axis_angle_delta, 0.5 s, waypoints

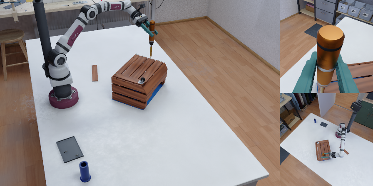R 570 18 339, 43 -77 -46, -87 -49 1, 31. Camera -82 -1475 1144, 28 74 -61, 94 -35 2

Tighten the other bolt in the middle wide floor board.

position: -0.1 0.0 -0.3; rotation: 0.33 0.35 -0.88 0.1; gripper: 0.1
